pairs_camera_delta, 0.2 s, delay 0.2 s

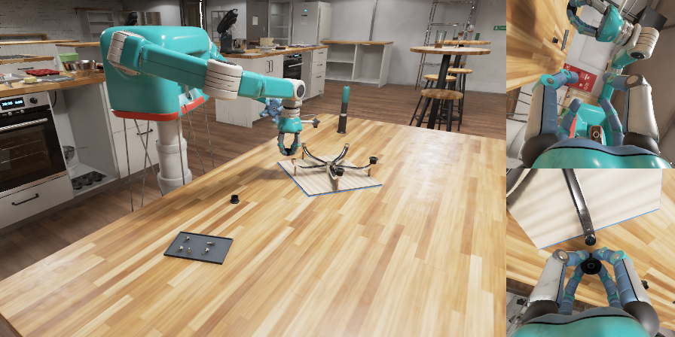R 125 -61 1135, 0 91 41, -74 28 -61, 17, tips 0 -12 122, 13 0 123, 0 19 122, -17 0 123. L 71 -223 1285, -23 39 -89, 90 -25 -35, 50, tips 0 32 123, 32 0 123, 0 -31 123, -32 0 123. Base. Camera 512, 0 -91 -41

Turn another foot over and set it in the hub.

R: position x=+4 y=+2 z=+2 grip=-15 thumb thumb_x=+0 thumb_y=+8 thumb_z=-4 index index_x=-13 index_y=+4 index_z=-7 middle middle_x=+2 middle_y=-18 middle_z=-10 ring ring_x=+17 ring_y=+5 ring_z=-9 | L: grip=-1 thumb thumb_x=+0 thumb_y=+0 thumb_z=+0 index index_x=+0 index_y=+0 index_z=+0 middle middle_x=+0 middle_y=+0 middle_z=+0 ring ring_x=+0 ring_y=+0 ring_z=+0 | base forward=+0 left=+0 turn_left=+0.0
